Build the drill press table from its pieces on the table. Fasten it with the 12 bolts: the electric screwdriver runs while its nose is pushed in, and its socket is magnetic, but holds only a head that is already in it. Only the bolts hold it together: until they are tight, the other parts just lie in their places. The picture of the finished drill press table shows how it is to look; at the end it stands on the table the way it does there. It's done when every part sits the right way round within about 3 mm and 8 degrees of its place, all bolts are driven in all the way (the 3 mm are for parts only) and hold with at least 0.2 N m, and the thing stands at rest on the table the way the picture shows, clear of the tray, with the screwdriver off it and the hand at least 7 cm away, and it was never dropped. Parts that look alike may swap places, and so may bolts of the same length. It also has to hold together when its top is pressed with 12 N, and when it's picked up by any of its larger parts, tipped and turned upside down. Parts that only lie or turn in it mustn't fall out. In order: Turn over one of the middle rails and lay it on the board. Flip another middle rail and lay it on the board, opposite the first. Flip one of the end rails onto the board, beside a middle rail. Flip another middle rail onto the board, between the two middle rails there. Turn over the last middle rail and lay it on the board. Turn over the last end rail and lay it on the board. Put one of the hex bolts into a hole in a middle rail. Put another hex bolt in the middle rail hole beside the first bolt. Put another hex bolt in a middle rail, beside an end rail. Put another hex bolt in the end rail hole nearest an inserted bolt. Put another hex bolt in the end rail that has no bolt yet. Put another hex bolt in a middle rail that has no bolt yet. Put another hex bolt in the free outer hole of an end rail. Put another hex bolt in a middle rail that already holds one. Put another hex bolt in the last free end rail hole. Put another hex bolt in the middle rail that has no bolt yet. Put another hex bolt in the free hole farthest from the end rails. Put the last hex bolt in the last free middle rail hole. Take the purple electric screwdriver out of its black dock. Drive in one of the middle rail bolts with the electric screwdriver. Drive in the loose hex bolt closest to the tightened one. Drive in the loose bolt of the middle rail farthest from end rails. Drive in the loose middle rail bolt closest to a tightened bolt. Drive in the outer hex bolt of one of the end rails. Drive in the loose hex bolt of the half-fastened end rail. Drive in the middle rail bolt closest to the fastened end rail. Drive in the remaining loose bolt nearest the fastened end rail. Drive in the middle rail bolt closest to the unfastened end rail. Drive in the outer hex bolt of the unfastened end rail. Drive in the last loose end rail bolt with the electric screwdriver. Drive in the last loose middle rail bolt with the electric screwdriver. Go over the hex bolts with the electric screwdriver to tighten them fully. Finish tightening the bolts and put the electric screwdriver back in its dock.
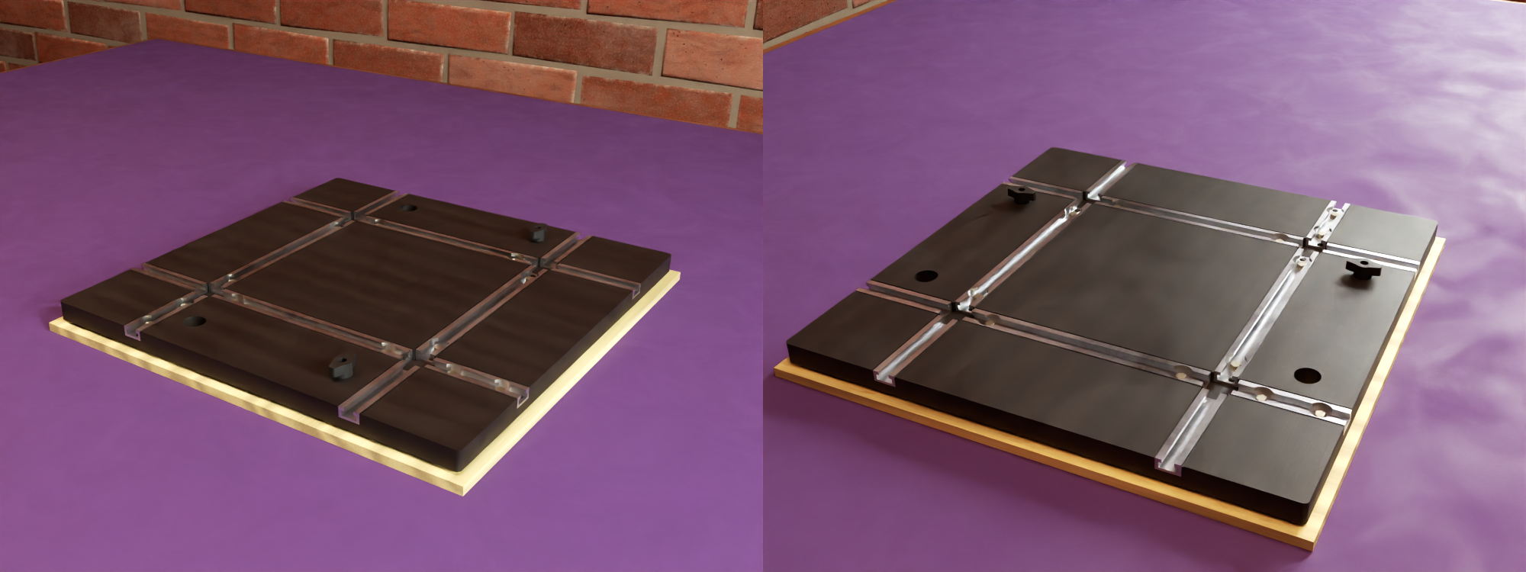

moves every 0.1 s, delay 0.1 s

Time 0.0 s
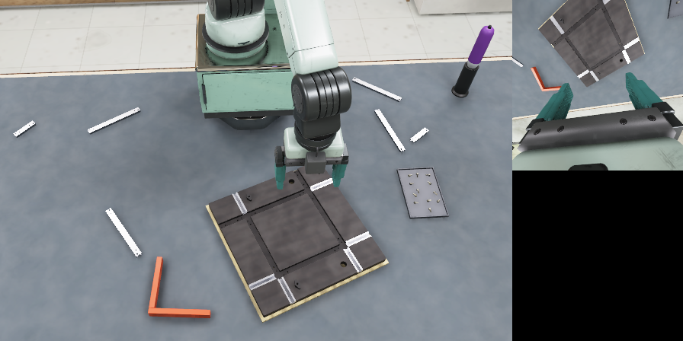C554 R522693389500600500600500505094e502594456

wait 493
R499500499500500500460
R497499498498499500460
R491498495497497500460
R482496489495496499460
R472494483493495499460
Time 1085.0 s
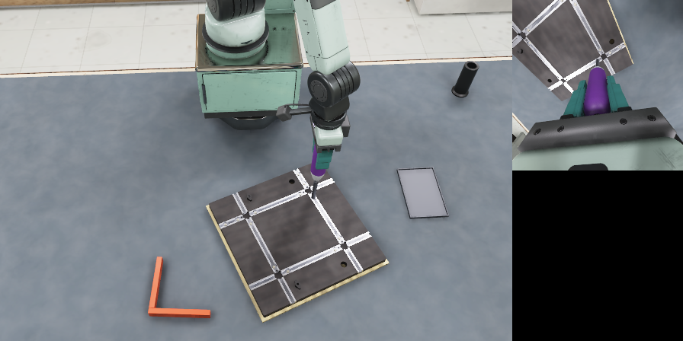C554 R533719425500600499491501600034e506591462

R489494523
R491501519
R495503511
R498504505
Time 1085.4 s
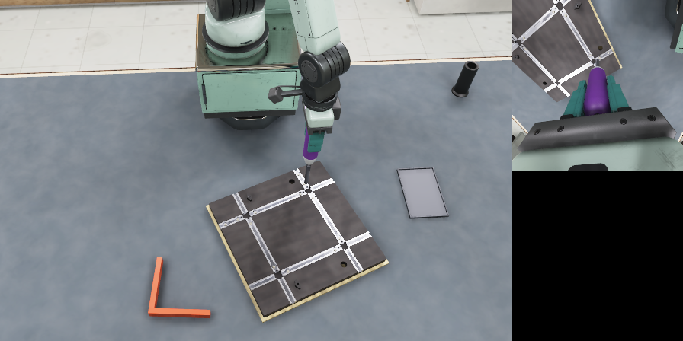C554 R529718433500600500491500600034e504589466

R500505501
R500505500
R500504500
R501504500
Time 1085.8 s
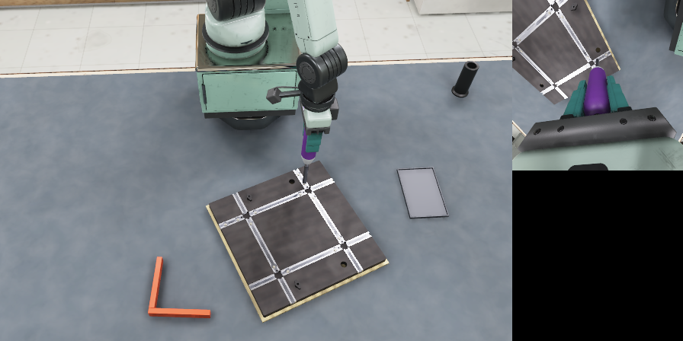C554 R529720434500600500491500600034e505590464

R501504500
R500503500
R500503500
R500504500
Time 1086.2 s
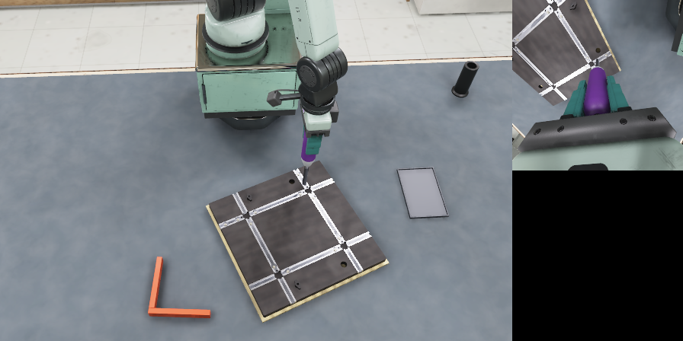C554 R529722434500600500491500600034e506591463

R500505500
R500504500
R500505500
hold
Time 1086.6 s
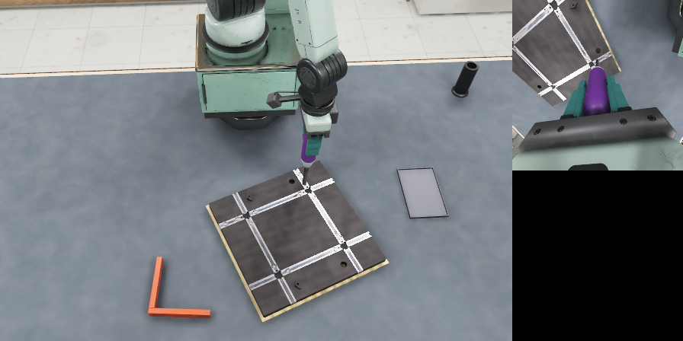C554 R529723433500600500490500600034e507591463

hold
hold
hold
hold
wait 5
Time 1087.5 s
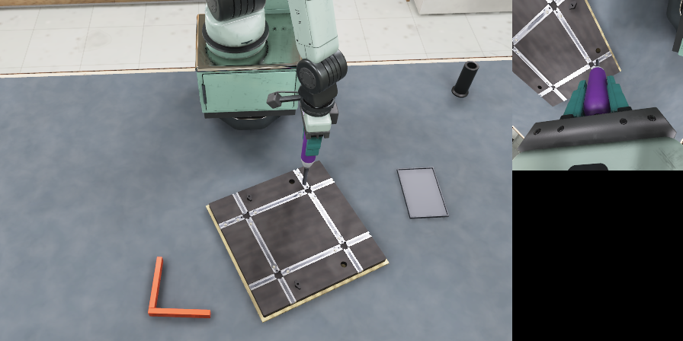C554 R529723433499600500491500600034e507591462

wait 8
R500502500
R500498500
R499490503
R497484507
R494486513
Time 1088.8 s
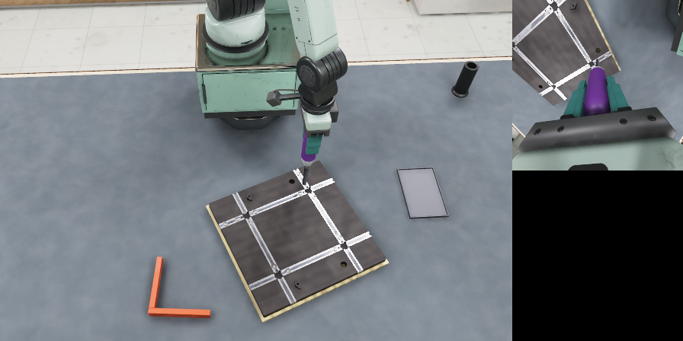C554 R529720434500600500491500600034e504589466

R492493517
R493500515
R496503509
R498504504
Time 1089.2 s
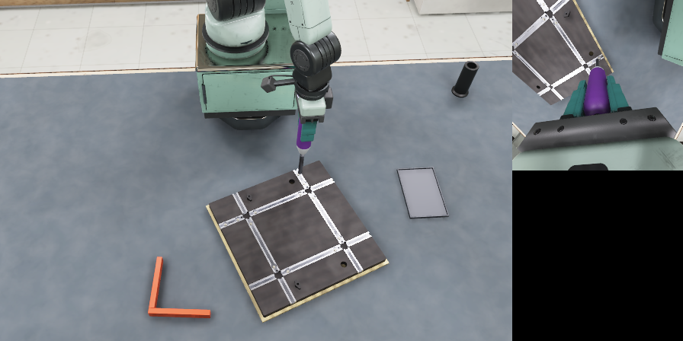C554 R526718440500600500491500600034e503587470

R499505501
R500505499
R500504500
R500503500
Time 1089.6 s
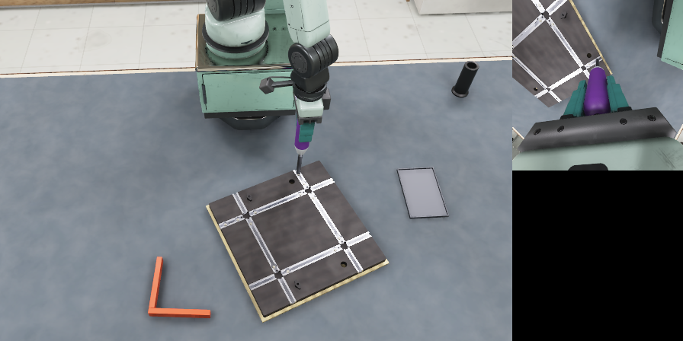C554 R526721441500600500491500600034e504588468

R500503500
R500503500
R500503500
R500503500
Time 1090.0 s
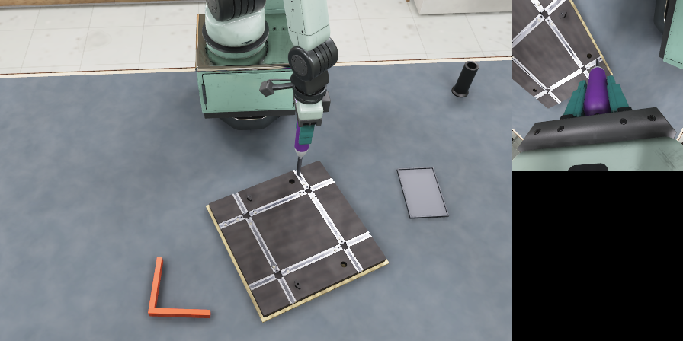C554 R526722441500600500491500600034e505589467

R500505500
R500505500
R500505500
hold
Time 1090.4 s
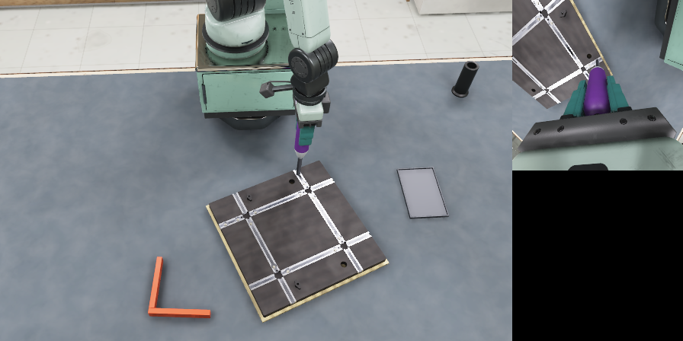C554 R526723441500600500491500600034e505589466

R500505500
hold
hold
hold
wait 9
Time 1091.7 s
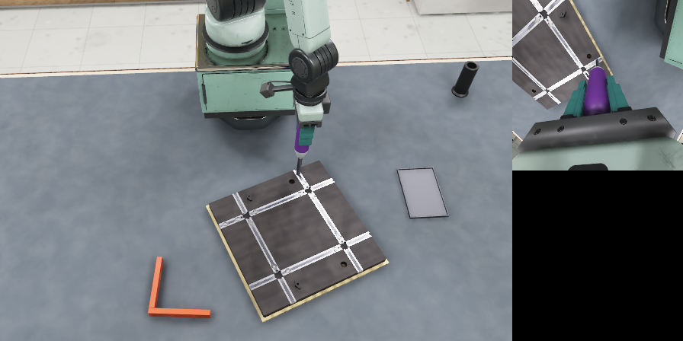C554 R526723441499600500491500600034e505589466

R500504500
R500500501
R500496501
R500494501
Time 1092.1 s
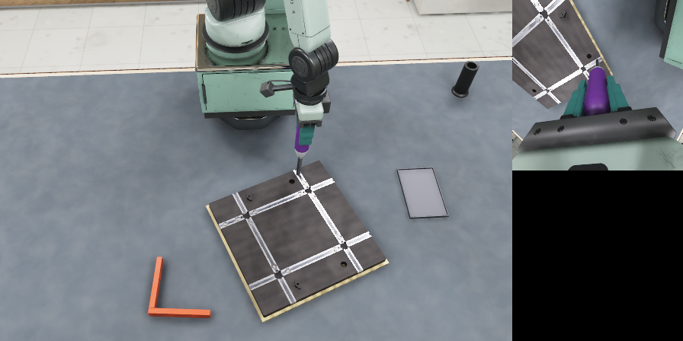C554 R526722441500600500491500600034e505589467

R500493500
R500490500
R500490500
R503490501
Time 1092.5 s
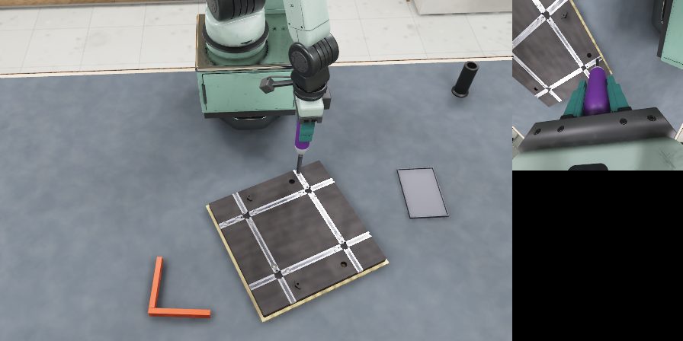C554 R526719441500600500491500600034e503587470

R506490500
R504494500
hold
hold
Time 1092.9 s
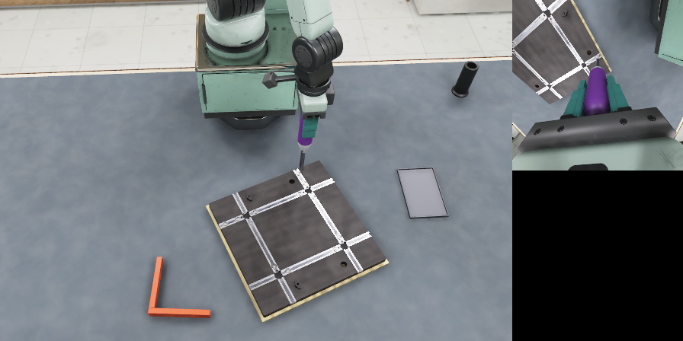C554 R527716441500600500491500600034e502586472

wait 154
R500497500
R501492500
R504486500
R510477500
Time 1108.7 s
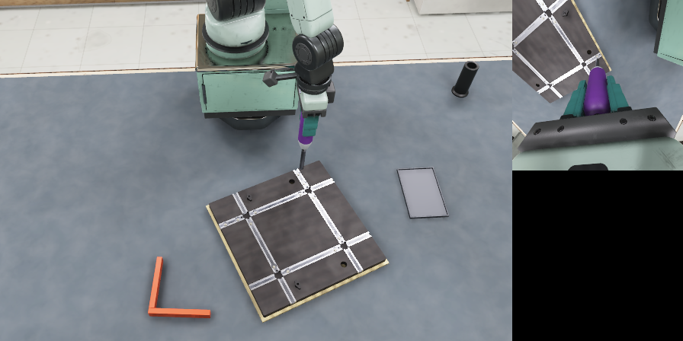C554 R528713441500600500491500600034e501585474

R521472501
R534474505
R544478508
R550482511
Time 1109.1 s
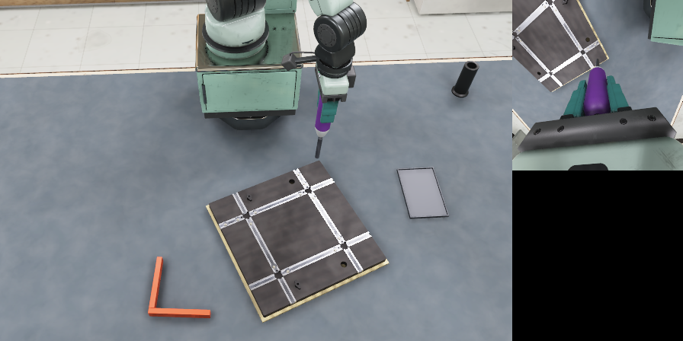C554 R541702443499600500491500600034e502583481

R552485512
R551487513
R550488514
R550488517
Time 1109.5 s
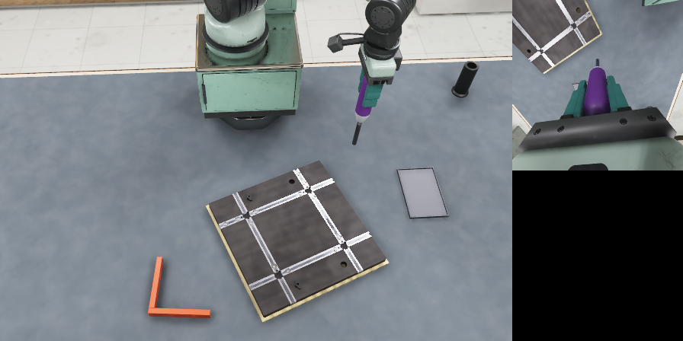C554 R564697449499600500491500600034e510585480

R550488519e524508501
R550489521
R548490522
R549491524
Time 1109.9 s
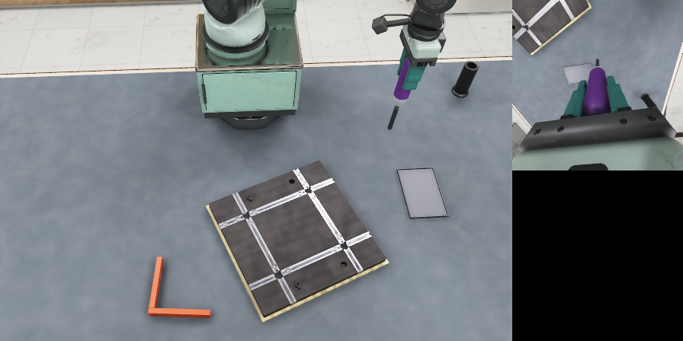C554 R586692458499600500491500600034e521589480

R547492525
R546493527
R544495529
R543497532
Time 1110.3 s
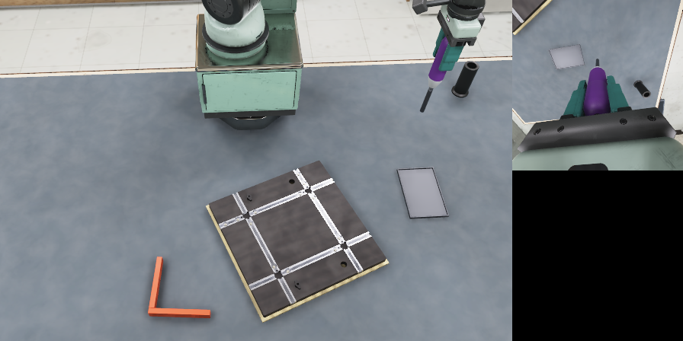C554 R604689468499600500491500600034e530594481

R541498535
R539499538
R538500540
R537500539
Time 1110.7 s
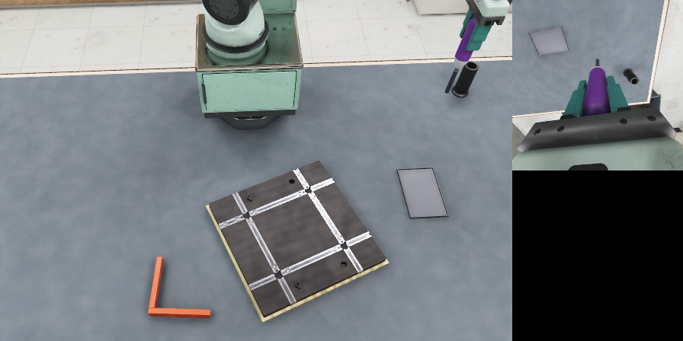C554 R622689484499600500491500600034e544602485

R536500540
R533501539
R532503542
R531505543
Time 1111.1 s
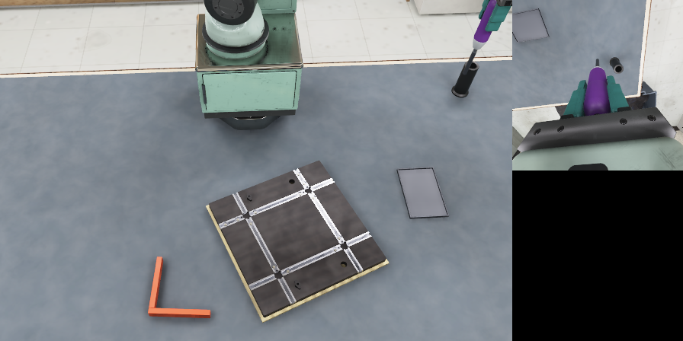C554 R639690504499600500491500600034e559616496

R528512541
R523524533
R516534520
R507542509
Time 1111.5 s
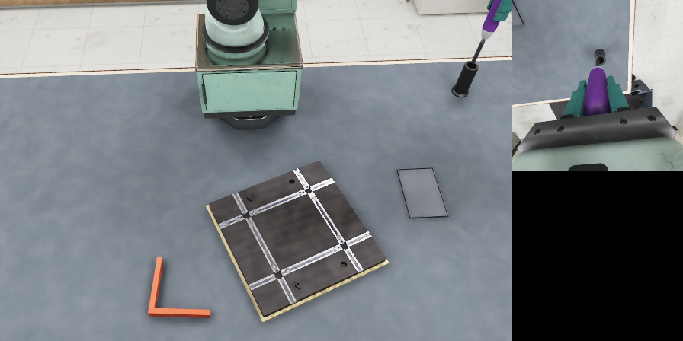C554 R649700518499600500491500600034e569631505

R501542501
R499535499
R500526499
R500517499
